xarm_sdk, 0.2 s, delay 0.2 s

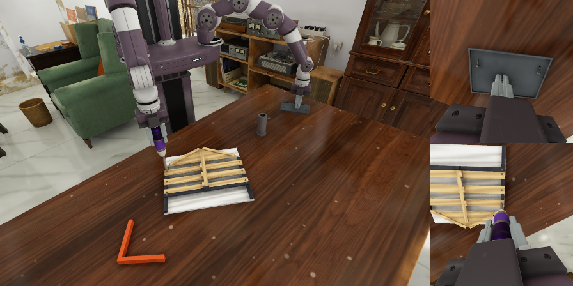R 488 -239 943, 4 0 -100, -12 -99 0, 35. L 361 551 775, 2 -2 -100, -78 -62 0, 2. Base. Camera 1147 -329 1423, -71 33 -63, 46 89 -5
right.set_servo_cartesian([487.7, -238.8, 942.6, -179.9, -2.2, -7.0])
right.set_gripper_position(313)
left.set_servo_cartesian([360.9, 550.8, 775.4, -179.8, -1.5, -51.5])
left.set_gripper_position(16)
base.move(0.0, 0.0, 0.0)

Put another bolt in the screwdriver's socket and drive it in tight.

right.set_servo_cartesian([487.1, -238.3, 937.1, -179.6, -1.5, -7.0])
right.set_gripper_position(0)
left.set_servo_cartesian([368.4, 538.7, 815.7, -179.0, -3.3, -44.2])
left.set_gripper_position(0)
